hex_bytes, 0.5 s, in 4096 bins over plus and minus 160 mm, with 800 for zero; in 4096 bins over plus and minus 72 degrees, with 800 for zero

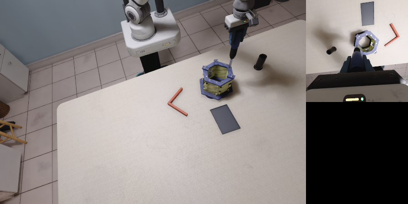R 259 616 647, 1 100 -3, -97 0 -24, 34. Base. Camera 937, -15 85 51, 98 17 0

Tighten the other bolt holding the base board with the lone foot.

80280181C800800800D22800800800
